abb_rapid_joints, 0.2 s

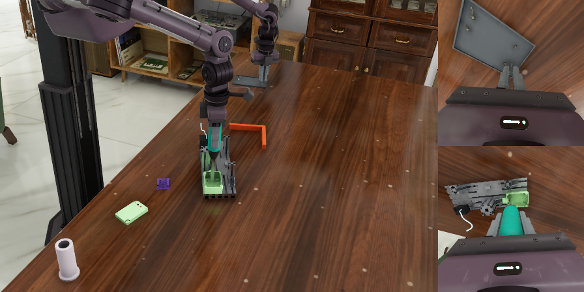R joints 103 29 -126 88 -60 12 -57, 525 -180 174, 0 0 -100, 43 -90 0, 36. L joints 63 57 -96 40 -60 12 24, 461 585 37, 0 0 -100, 80 59 0, 8. Torso joints 801. Base. Camera 901 -1229 873, -27 79 -54, 93 35 4
T_ROB_R: MoveAbsJ [103.1,29.5,-126.4,88.3,-60.3,12.2,-57.2], vmax, fine, tool0;
T_ROB_R: g_MoveTo 36.2;
T_ROB_L: MoveAbsJ [63.2,56.6,-96.3,39.6,-59.7,11.9,23.5], vmax, fine, tool0;
T_ROB_L: g_MoveTo 7.8;
Set_torso [800.6];
Set_base [0.0,0.0,0.0];

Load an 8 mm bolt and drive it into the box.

T_ROB_R: MoveAbsJ [102.9,30.1,-126.6,89.0,-59.5,11.4,-57.7], vmax, fine, tool0;
T_ROB_R: g_MoveTo 26.2;
T_ROB_L: MoveAbsJ [63.3,56.5,-96.3,39.5,-59.8,11.9,23.5], vmax, fine, tool0;
T_ROB_L: g_MoveTo 8.9;
Set_base [-0.1,-0.2,0.0];
